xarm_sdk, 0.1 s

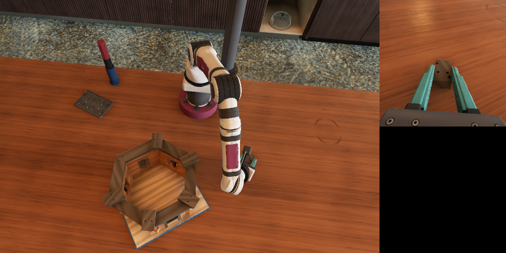R 260 218 32, -67 33 -67, 41 91 3, 33. Camera 707 46 936, -53 -6 -85, -12 99 0
arm.set_servo_cartesian([260.0, 217.7, 32.4, 177.4, -48.2, 157.6])
arm.set_gripper_position(353)

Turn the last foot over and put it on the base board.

arm.set_servo_cartesian([258.0, 219.0, 38.7, 177.5, -39.0, 159.1])
arm.set_gripper_position(0)
